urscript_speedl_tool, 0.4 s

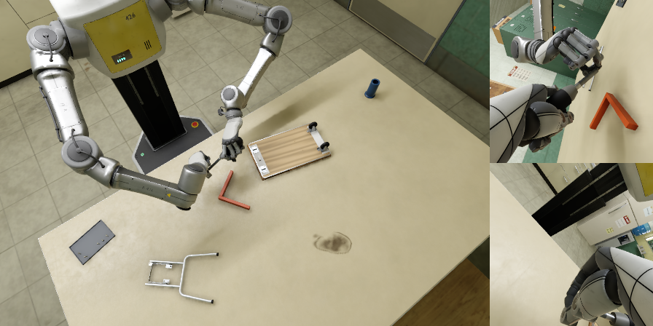R -195 1041 529, 34 93 16, -42 0 91, 0, tips 19 45 122, 20 56 123, 7 47 74, -11 44 66. L -67 1021 577, 40 76 -51, 42 35 84, 0, tips 25 -82 121, 25 -82 99, 6 -51 86, -12 -39 77. Base. Camera 1894, -4 88 47, 100 5 0

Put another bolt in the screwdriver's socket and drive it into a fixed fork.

speedl(in_tool([-0.004, 0.000, -0.003, 0.51, -0.05, 0.09]), a=5) # right
rq_move(255) # right
set_thumb([0.000, 0.001, 0.002]) # right
set_index([0.000, 0.000, 0.000]) # right
set_middle([0.000, 0.000, 0.000]) # right
set_ring([0.000, 0.000, 0.000]) # right
speedl(in_tool([0.014, 0.020, -0.012, -0.41, 0.26, -0.17]), a=5) # left
rq_move(255) # left
set_thumb([0.000, 0.000, 0.000]) # left
set_index([0.000, 0.000, 0.000]) # left
set_middle([0.000, 0.000, 0.000]) # left
set_ring([0.000, 0.000, 0.000]) # left
set_base([0.000, 0.000, 0.000])
